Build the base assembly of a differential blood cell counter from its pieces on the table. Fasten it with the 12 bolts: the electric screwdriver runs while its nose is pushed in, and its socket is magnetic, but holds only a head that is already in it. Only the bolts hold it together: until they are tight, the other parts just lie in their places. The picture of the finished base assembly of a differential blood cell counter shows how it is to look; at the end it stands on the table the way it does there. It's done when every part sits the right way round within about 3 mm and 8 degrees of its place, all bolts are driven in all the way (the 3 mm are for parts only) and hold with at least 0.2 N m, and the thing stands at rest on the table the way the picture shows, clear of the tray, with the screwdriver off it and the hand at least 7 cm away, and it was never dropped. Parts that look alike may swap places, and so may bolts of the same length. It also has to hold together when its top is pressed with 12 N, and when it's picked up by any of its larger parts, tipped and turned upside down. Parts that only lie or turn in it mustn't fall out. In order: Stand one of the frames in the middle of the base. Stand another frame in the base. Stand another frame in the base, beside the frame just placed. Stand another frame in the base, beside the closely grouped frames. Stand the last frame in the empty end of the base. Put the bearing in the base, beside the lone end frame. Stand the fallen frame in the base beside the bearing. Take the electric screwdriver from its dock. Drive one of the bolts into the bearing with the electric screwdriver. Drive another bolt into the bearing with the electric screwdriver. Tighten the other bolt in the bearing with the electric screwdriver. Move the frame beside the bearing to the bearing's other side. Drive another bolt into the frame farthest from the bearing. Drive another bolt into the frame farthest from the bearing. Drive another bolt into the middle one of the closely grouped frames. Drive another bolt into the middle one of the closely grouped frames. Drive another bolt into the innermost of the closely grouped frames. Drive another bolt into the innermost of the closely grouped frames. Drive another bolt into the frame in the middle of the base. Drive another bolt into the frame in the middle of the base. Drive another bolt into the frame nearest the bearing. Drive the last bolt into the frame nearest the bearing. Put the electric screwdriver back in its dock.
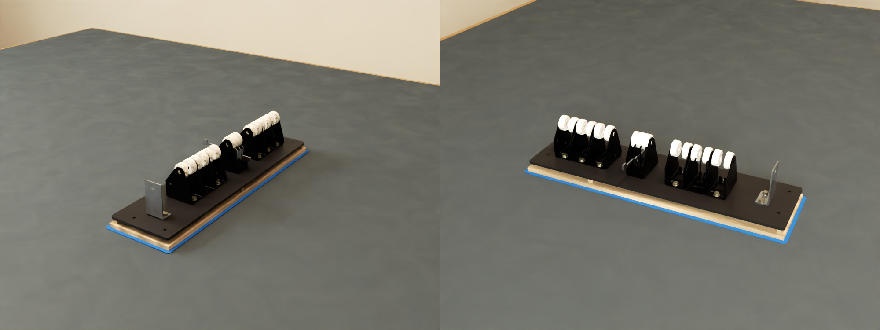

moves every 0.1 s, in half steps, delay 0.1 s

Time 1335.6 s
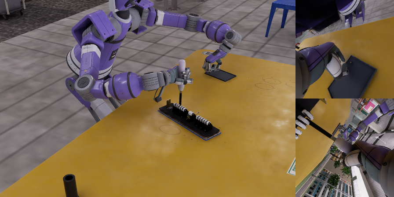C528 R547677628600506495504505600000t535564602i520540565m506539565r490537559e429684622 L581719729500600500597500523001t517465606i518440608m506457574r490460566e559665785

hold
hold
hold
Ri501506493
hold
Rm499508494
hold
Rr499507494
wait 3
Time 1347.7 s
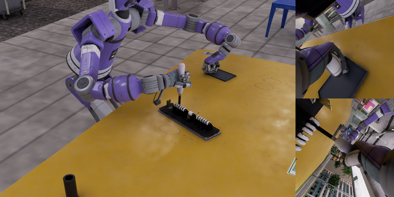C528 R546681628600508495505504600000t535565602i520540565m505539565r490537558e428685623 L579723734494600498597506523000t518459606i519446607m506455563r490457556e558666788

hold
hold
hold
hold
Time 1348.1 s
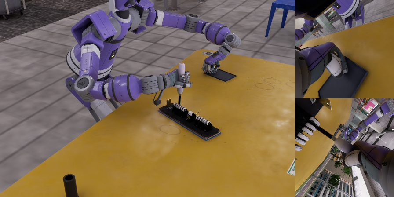C528 R546681628600508495505504600000t535565602i520540565m505539565r490537558e428685623 L579723734494600498597506523000t518459606i519446607m506455563r490457556e558666788

hold
hold
hold
hold
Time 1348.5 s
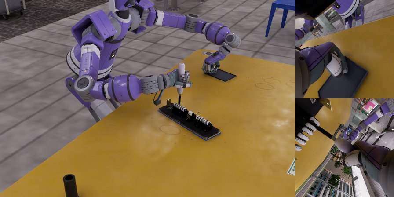C528 R546681628600508495505504600000t535565602i520540565m505539565r490537558e428685623 L579723734494600498597506523000t518459606i519446607m506455563r490457556e558666788

hold
hold
hold
hold
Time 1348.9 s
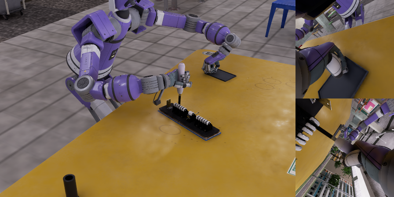C528 R546681628600508495505504600000t535565602i520540565m505539565r490537558e428685623 L579723734494600498597506523000t518459606i519446607m506455563r490457556e558666788

hold
R500506500
R498506501
R498506499
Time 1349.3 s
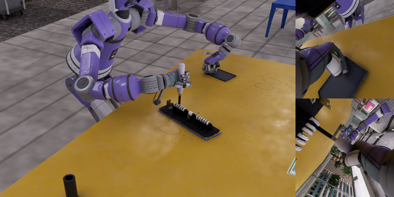C528 R546681628600508495505504600000t535565602i520540565m505539565r490537558e428685623 L579723734494600498597506523000t518459606i519446607m506455563r490457556e557666788

hold
R501506498
R501506498
R501506498
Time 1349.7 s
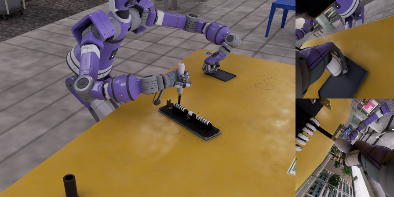C528 R546681628600508495505504600000t535565602i520540565m505539565r490537558e428685623 L579723734494600498597506523000t518459606i519446607m506455563r490457556e557666788

R503508497
R504508499
Lt501496498
R502506501i501507494
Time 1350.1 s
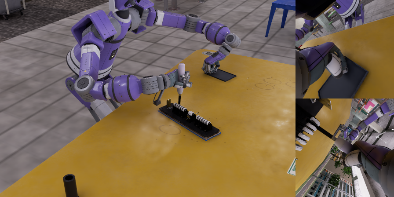C528 R546681628600508495505504600000t535565602i520540565m505539565r490537558e428685623 L579723734494600498597506523000t518459606i519446607m506455563r490457556e557666788

hold
R502506501
R501506502
R501506504r500507495
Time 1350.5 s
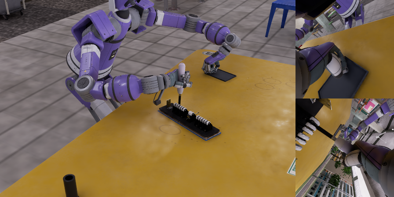C528 R546681628600508495505504600000t535565602i520540565m505539565r490537559e428685623 L579723734494600498597506523000t518459606i519446607m506455563r490457556e558666788

R499508502
R499508502
R498504501
R499500498
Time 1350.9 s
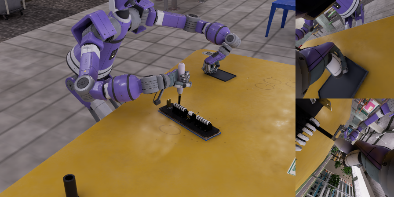C528 R546681628600508495504505600000t535565602i520540566m505539565r490537559e428685623 L579723734494600498597506523000t518459606i519446607m506455563r490457556e557666788

Ri500506493
hold
Rm499508495
hold
Ri501506493
hold
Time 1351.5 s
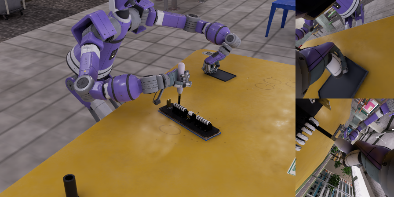C528 R546681628600508495505504600000t535565602i520540565m505539565r490537559e428685623 L579723734494600498597506523000t518459606i519446607m506455563r490457556e557666788

Rm500508494r499507495
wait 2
R502508499
R501510498
hold
Rm501508494
R502506499
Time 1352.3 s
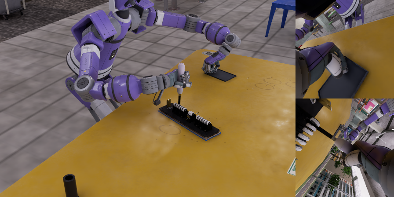C528 R546681628600508495505504600000t535565602i520540565m505539565r490537559e428685623 L579723734494600498597506523000t518459606i519446607m506455563r490457556e557666788

Ri501506492
hold
hold
hold
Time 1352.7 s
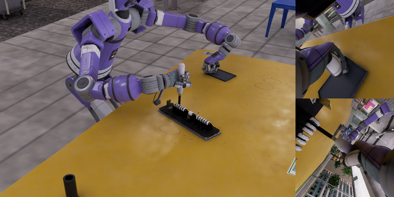C528 R546681628600508495505504600000t535565602i521540565m506539565r490537559e428685623 L579723734494600498597506523000t518459606i519446607m506455563r490457556e557666788

hold
hold
hold
hold
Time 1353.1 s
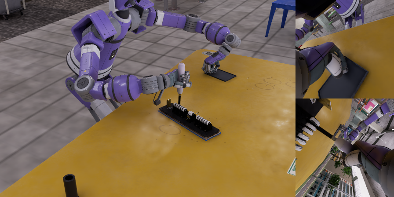C528 R546681628600508495505504600000t535565602i521540565m506539565r490537559e428685623 L579723734494600498597506523000t518459606i519446607m506455563r490457556e557666788

Rm499508495
hold
Ri500506493
R502506499
